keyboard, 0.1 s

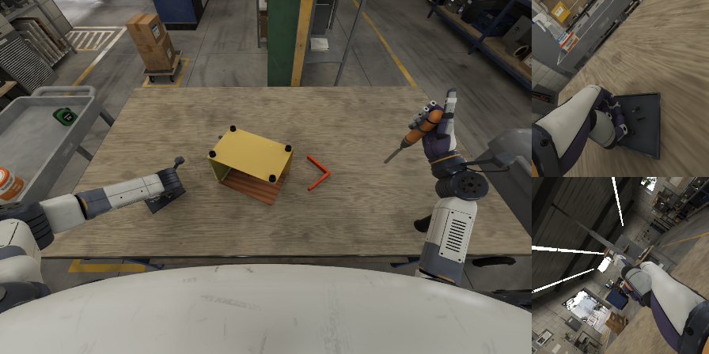R 376 328 413, -78 -21 59, 63 -18 76, 0, tips 66 95 79, 22 46 82, 5 42 78, -11 39 75, -29 49 77. L -425 722 361, -5 100 2, 97 5 -23, 0, tips 18 -41 105, 20 -54 106, 6 -45 63, -10 -43 56, -21 -42 51. Base. Head 0 58. Camera 719, 0 85 53, 100 0 0

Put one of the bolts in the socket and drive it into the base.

-
